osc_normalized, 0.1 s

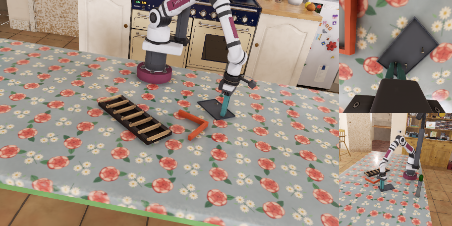R 267 338 15, -1 0 -100, -95 31 0, 8. Camera 1395 191 644, -86 -6 -51, -13 98 12

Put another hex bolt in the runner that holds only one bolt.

[0.000, 0.000, 0.012, 0.000, 0.000, 0.000, 0.77]
